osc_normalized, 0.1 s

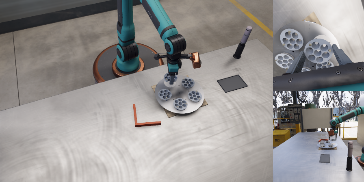R 513 262 91, 2 1 -100, -100 -3 -2, 74. Base. Camera 1384 88 1046, -63 -1 -78, -2 100 0

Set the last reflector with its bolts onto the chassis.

[-0.006, 0.001, -0.050, 0.000, 0.000, 0.000, -0.25, 0.000, 0.000, 0.000]
